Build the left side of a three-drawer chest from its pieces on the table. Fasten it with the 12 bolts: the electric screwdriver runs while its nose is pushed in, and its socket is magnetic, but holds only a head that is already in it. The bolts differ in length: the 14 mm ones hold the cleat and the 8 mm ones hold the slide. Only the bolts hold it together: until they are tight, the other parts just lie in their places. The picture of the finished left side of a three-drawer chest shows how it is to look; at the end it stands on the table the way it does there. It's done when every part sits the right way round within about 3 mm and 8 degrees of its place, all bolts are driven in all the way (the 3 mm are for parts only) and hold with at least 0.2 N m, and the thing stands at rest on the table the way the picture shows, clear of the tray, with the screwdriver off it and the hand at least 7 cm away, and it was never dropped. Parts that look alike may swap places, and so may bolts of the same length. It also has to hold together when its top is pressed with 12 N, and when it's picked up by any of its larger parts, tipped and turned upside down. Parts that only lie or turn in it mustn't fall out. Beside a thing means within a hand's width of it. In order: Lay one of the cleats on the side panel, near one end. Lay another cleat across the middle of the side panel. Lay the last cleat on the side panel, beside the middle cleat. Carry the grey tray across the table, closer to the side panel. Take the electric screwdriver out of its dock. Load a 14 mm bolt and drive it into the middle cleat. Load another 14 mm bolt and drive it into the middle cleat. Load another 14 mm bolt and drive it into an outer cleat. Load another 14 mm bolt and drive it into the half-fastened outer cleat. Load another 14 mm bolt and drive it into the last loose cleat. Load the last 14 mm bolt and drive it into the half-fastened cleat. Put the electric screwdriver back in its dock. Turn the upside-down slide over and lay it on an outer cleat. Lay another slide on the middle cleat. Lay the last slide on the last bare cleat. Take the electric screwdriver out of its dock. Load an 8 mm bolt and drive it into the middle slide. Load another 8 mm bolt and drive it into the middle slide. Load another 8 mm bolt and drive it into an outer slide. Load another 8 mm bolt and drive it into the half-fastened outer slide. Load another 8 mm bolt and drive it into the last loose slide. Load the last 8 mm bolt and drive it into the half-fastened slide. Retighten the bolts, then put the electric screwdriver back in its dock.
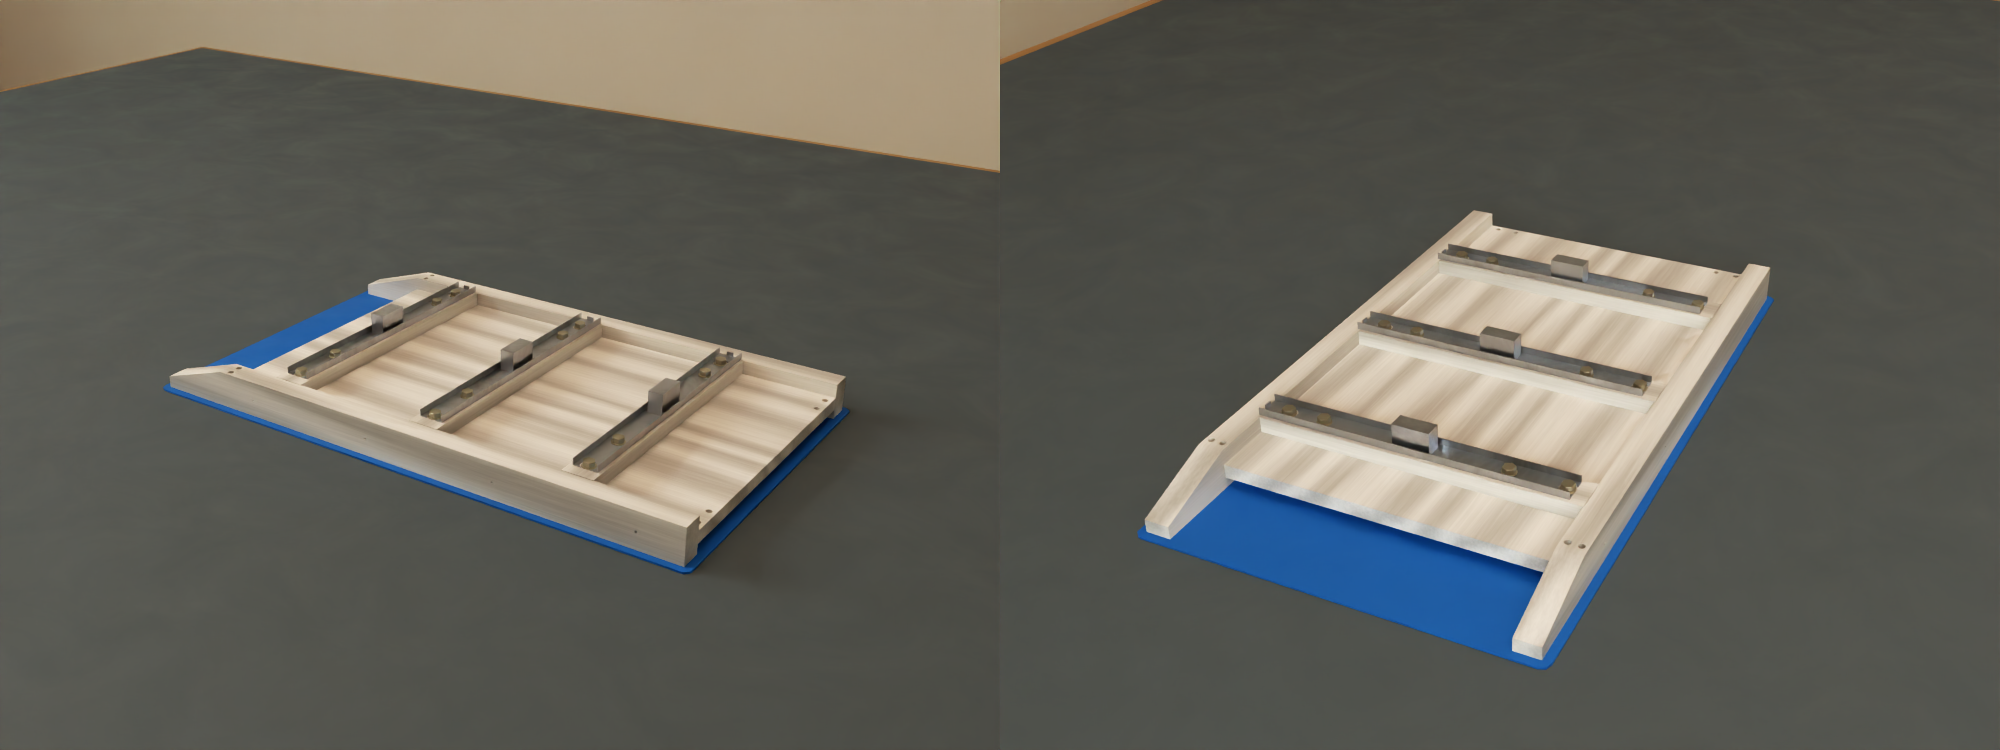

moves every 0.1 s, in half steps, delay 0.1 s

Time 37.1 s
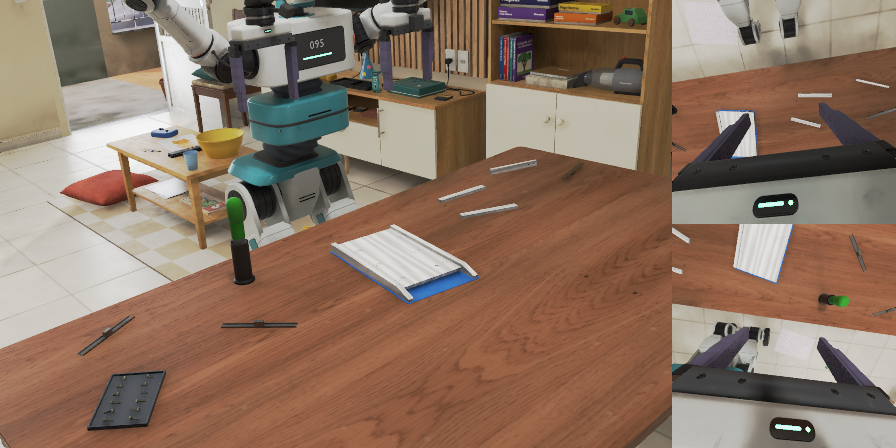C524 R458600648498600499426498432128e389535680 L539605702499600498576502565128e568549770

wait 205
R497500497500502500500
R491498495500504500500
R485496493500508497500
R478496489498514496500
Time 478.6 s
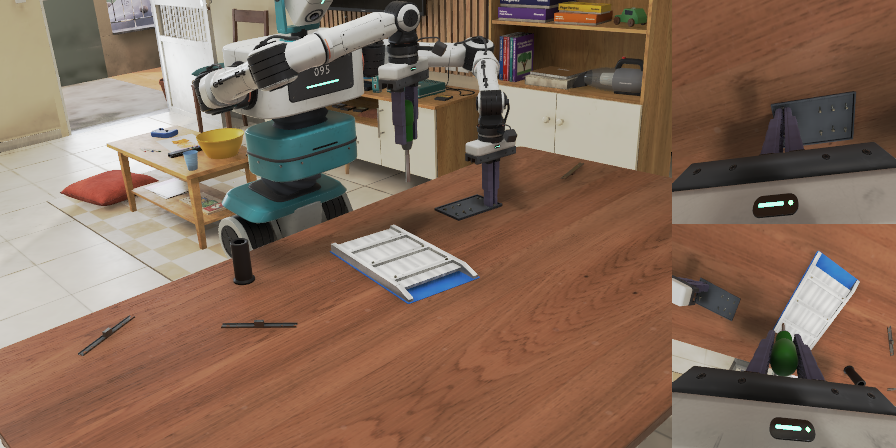C524 R534624640498600499442498419034e466572610 L589685691502600502415503448004e592602764

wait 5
L500502500499500502497
hold
hold
hold
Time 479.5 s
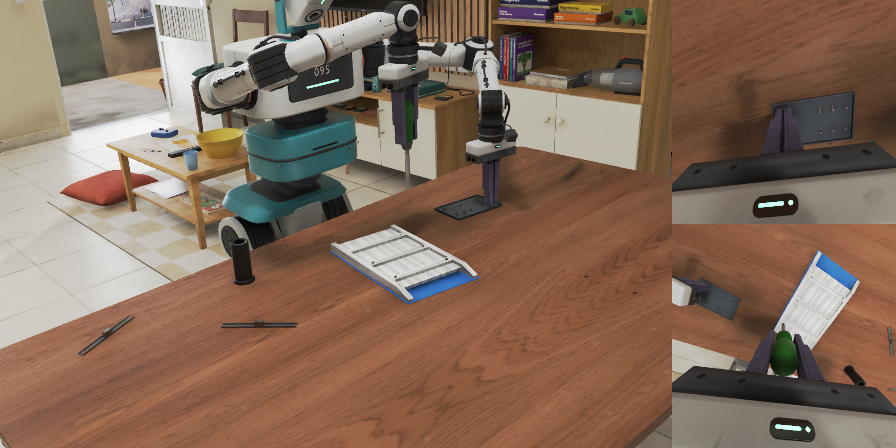C524 R534624640498600499442498419034e466572610 L589685691501600501415502448002e592602764

hold
hold
L500502500500500500508
hold
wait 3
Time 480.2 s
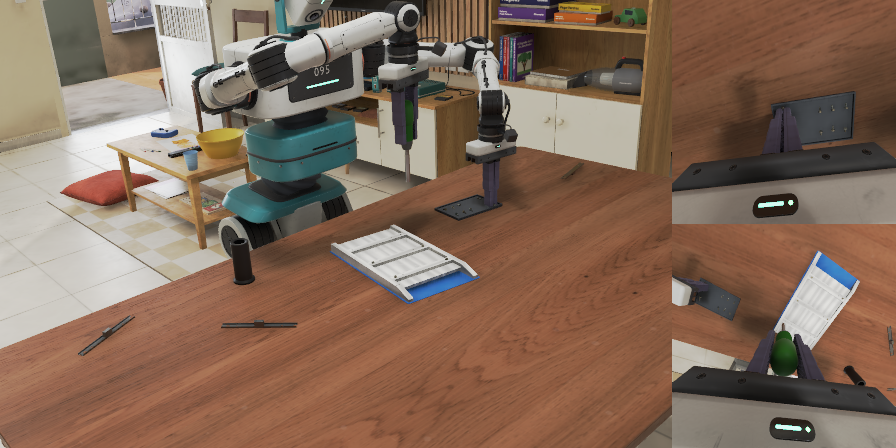C524 R534624640498600499442498419034e466572610 L589685691501600501415502448002e592602764

hold
L500502500500500500508
hold
hold
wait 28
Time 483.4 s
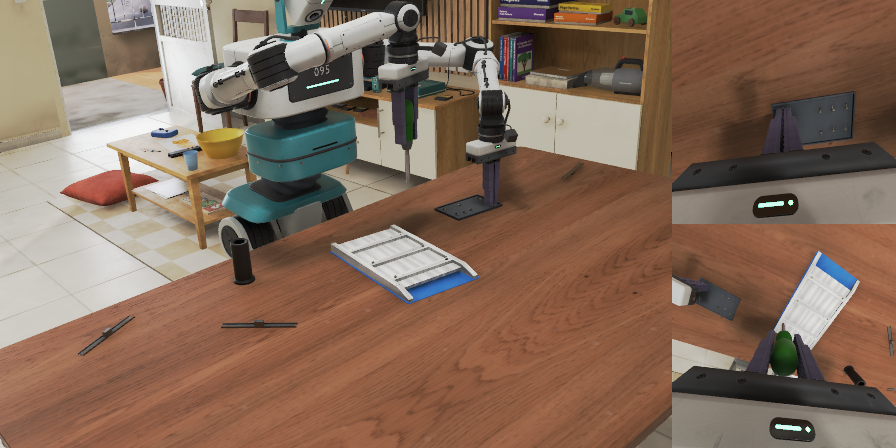C524 R534624640498600499442498419034e466572610 L589685691501600501415502448002e592602764

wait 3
R503498503 L500496500500500500490
R509498508 L500486500
R517498517 L499468502500498500500
R528498526 L496448502499494502500
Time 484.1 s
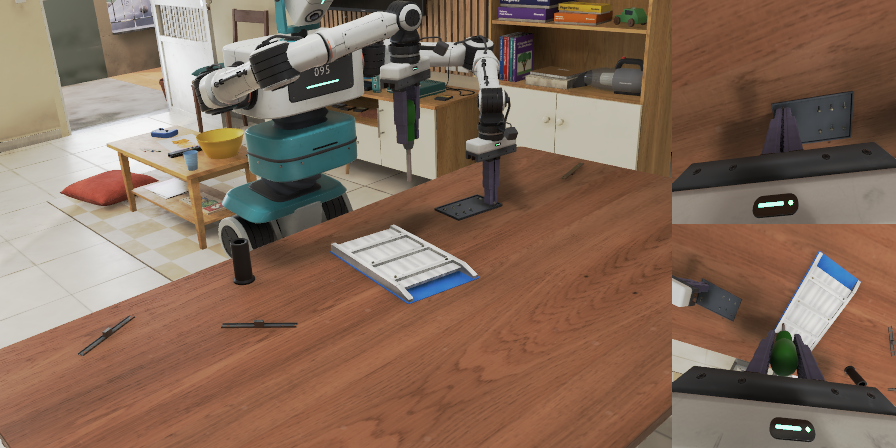C524 R535624641498600499441498419034e467572611 L589683691501600501415502448002e592601764

R537506531 L493446496496480505500
R542518534 L488460490492458509500
R535530529 L485478487490444512500e496490517
R523538519 L483492486489440514500
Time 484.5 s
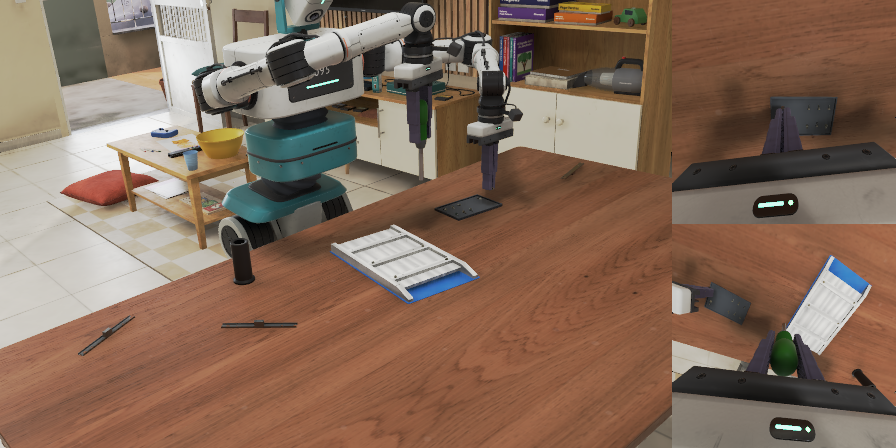C524 R543627648498600499442498419034e474572617 L587673689497600497429496430002e592599767

R511536509 L482496485490442515500
R503526505 L483496486493442518500
R499512502 L485496487493442521500
L485496487493442521500
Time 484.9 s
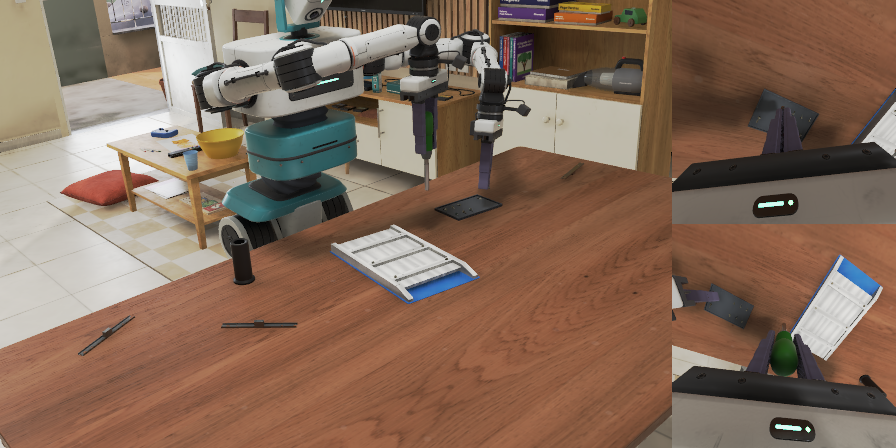C524 R545634650498600499442498419034e477575618 L583672686488598487468484407002e591598771

R500500500 L483496486495442522500
L483496486497444523500
L486496486497444526500
L486496486498444527500
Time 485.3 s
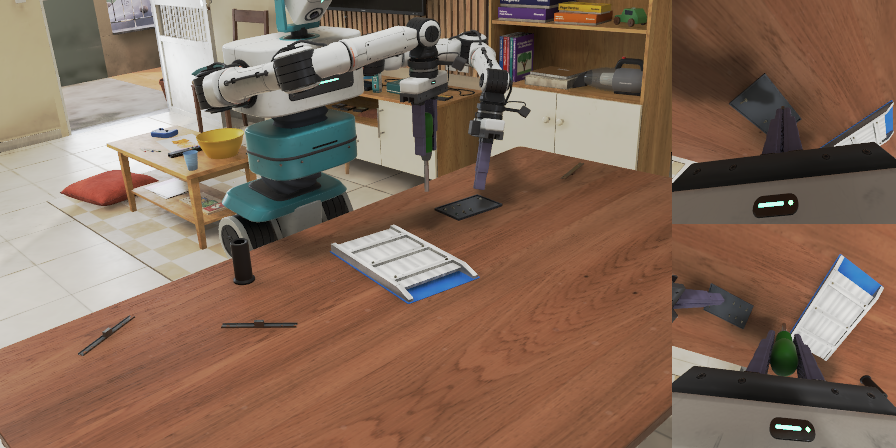C524 R545634650498600499442498419034e477576618 L580671684480595476514479403002e589599775

L483496486500444528500
L483496486501446530500e495494512
L485494487503448531500
L485494487503448531500
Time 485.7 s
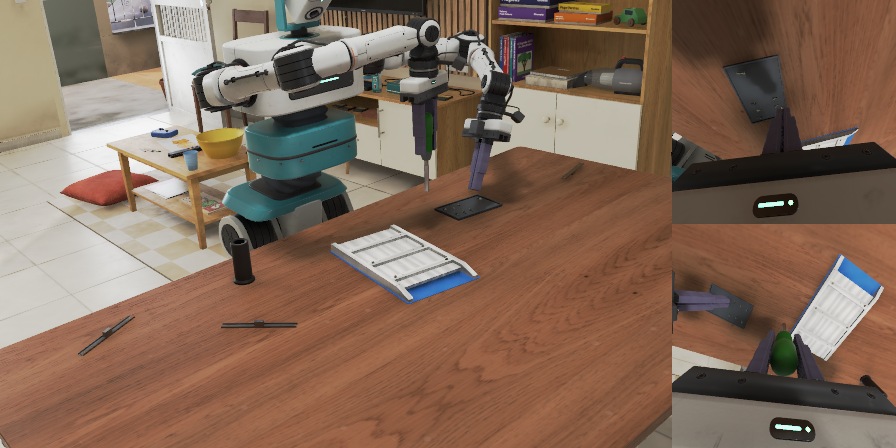C524 R545634650498600499442498419034e477575618 L577670681472590467552486416002e588599778

L485496487503448534500
L485496487505450535500
L483494486506450536500
L482494488508452538500
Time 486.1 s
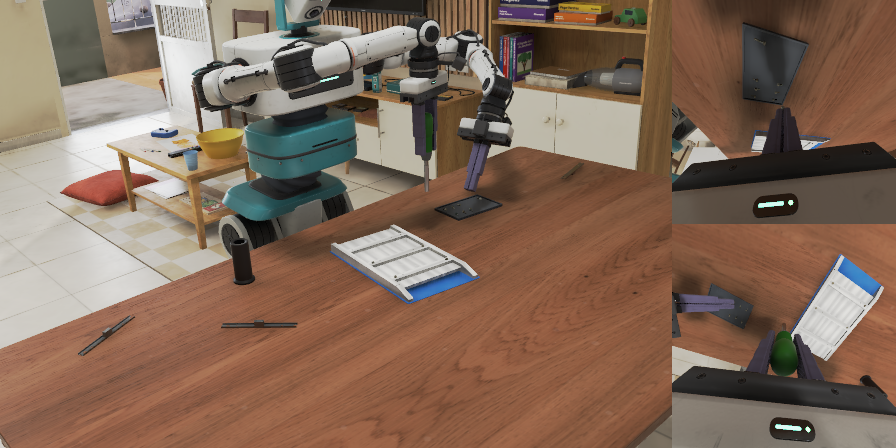C524 R545634650498600499442498419034e477575618 L573669678464582456584509447002e587599781

L483494489508454540500
L485496490508454540500
L483494489510456542500
L482494488511458543500
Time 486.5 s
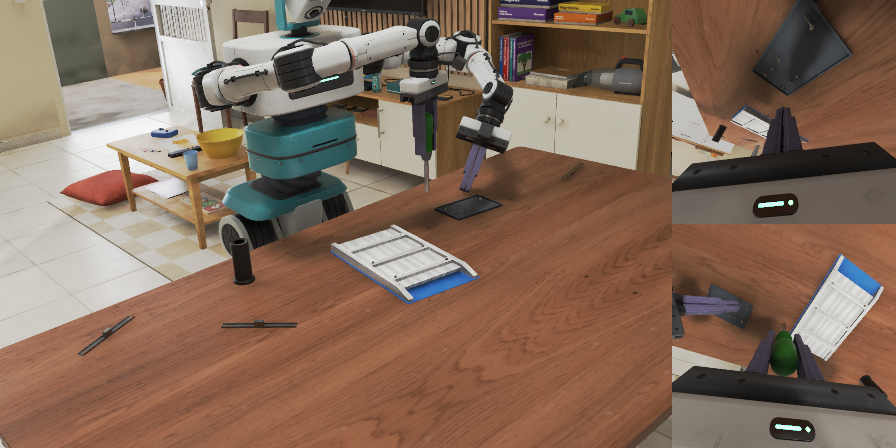C524 R545634650498600499442498419034e477575618 L569668675458574447590539481002e586600783

L486494486511458543500
L486494489513458544500
L485494490514460546500
L485494487513464547500
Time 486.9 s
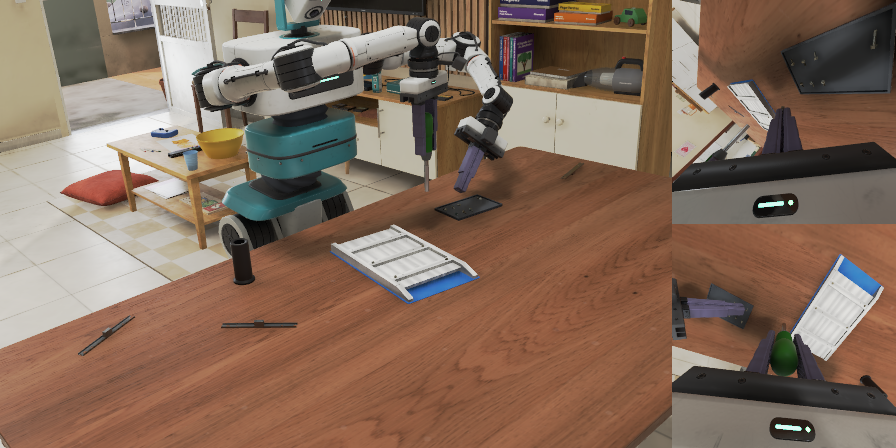C524 R545634650498600499442498419034e477575618 L566667673453564439573567514002e586601784

L485494487515466548500
L486492489516466550500
L486492489516466550500
L486492489516468550500
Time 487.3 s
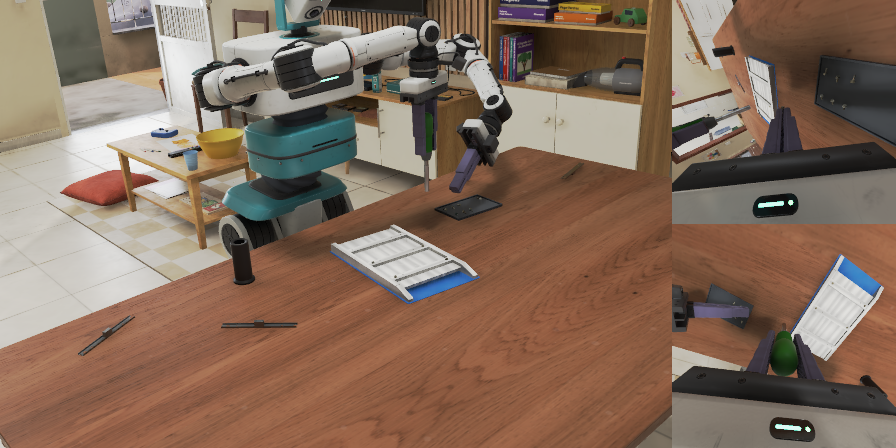C524 R545634650498600499442498419034e477575618 L563665670448553433536585538002e585602784

L485492490518472551500e504500495
L483492489518474551500
L485492487518474551500
L485494490519476552500
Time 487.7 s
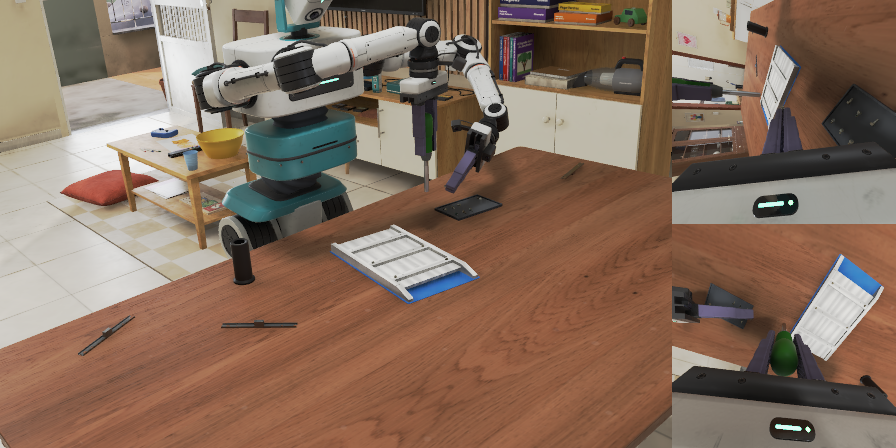C524 R545634650498600499442498419034e477576618 L559664668445541427492584554002e586603783

L486494489521478553500e497524497
L485494490519480555500
L484494492519482555500e493534502
L486492489521482556500
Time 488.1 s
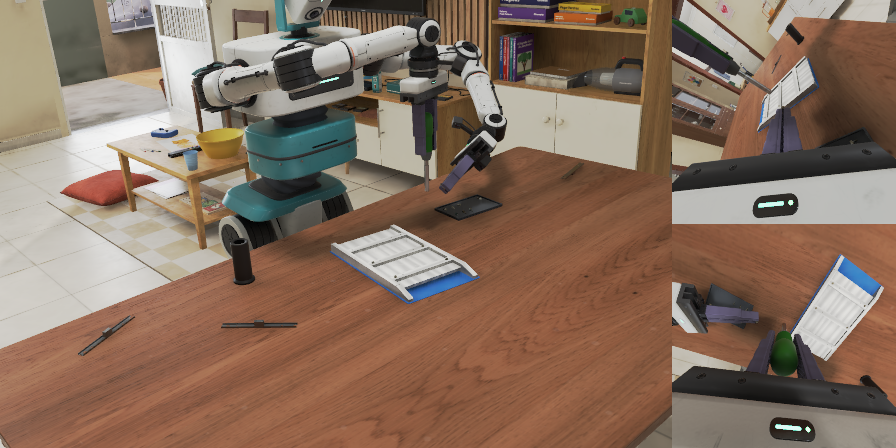C524 R545634650498600499442498419034e477575618 L556662665443529423451563561002e585607782

L486492489521484556500
L486490489521486556500
L483496483521490553500
L475502474517492548500
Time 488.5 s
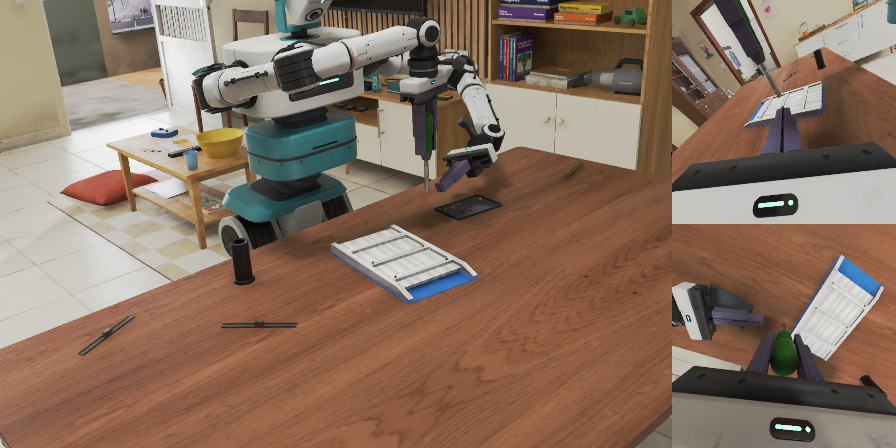C524 R545634650498600499442498419034e477576618 L553661663442519421427530561002e583617783

L468508463513494537500e487554479
L465516458509496520500e483556473
L469518462504498508500
L479514472e490534481
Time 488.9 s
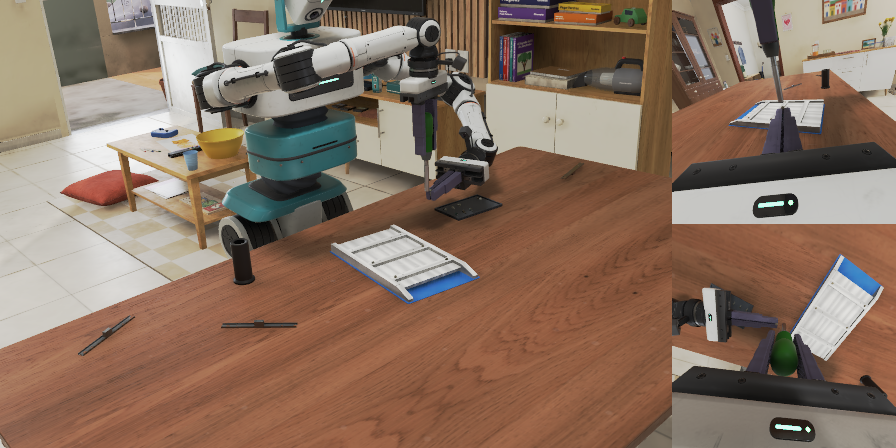C524 R545634650498600499442498419034e477576618 L546663655441511420420501560002e580629778

L487508484
hold
L500500500
hold
hold
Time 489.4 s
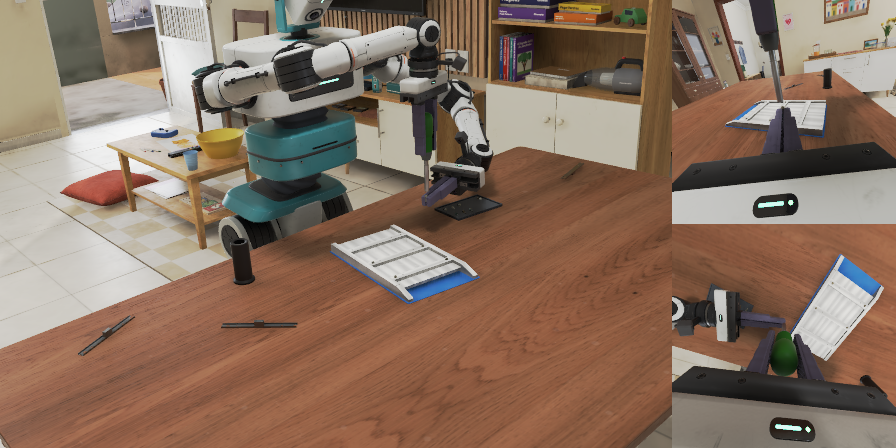C524 R545634650498600499442498419034e477576618 L543665652441511420419501559002e578633775

hold
hold
hold
hold
hold
L500500500502500501500
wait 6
R499502502
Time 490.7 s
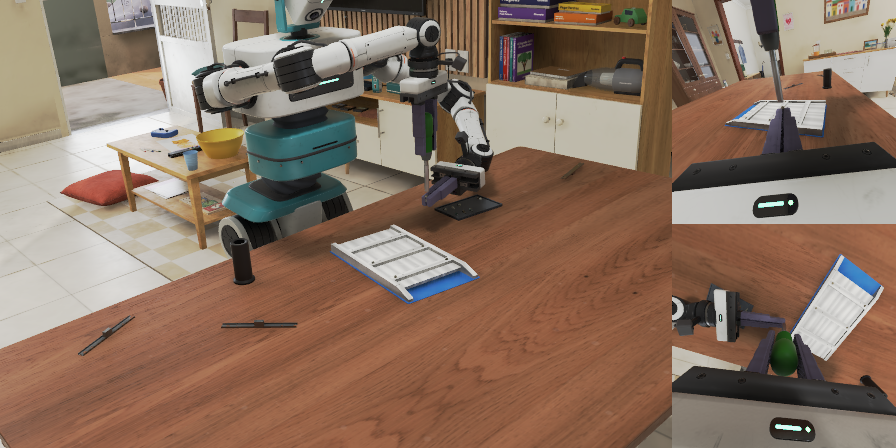C524 R545634650498600499442498419034e477576618 L543665652441511420419500559002e578633775

R497508500
R497512500
R497510500
R497508503
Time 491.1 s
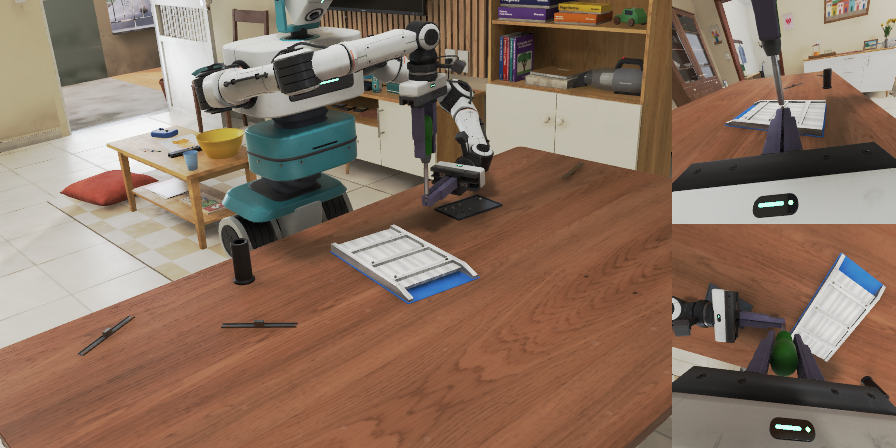C524 R545636650499600499442498419034e477577617 L543665652441511420419500559002e578633775

R499506502
R501502498
R503500497 L500498500
R503500500
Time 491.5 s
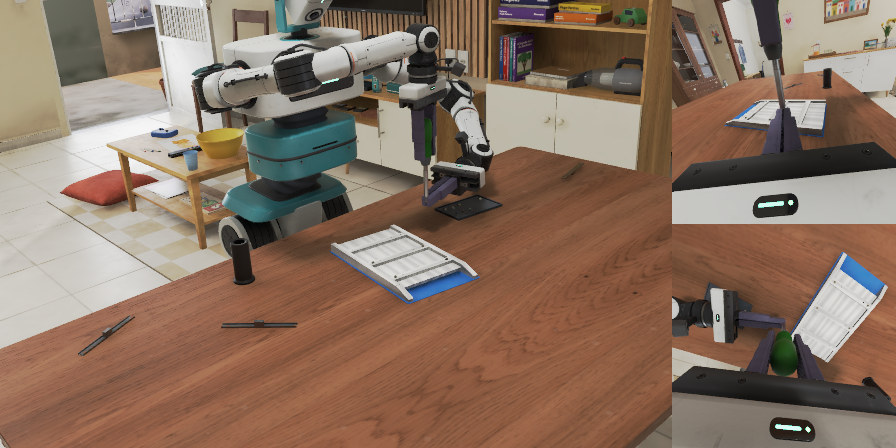C524 R545637650499600499442498419034e477577617 L543665652441511420419500559002e578633775

R503500503
R502500504
R499498504
R497498503
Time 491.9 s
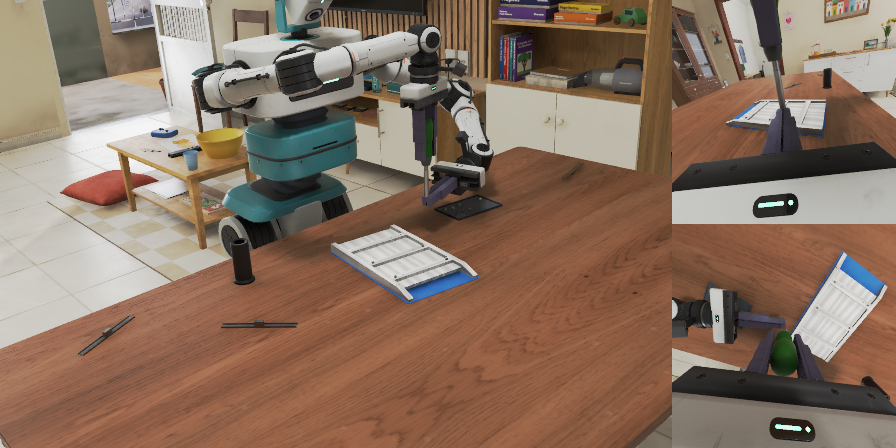C524 R545637651498600498442497419034e478577618 L543665652441511420419500559001e578633775

R497498500
R496500499
R495500496
hold
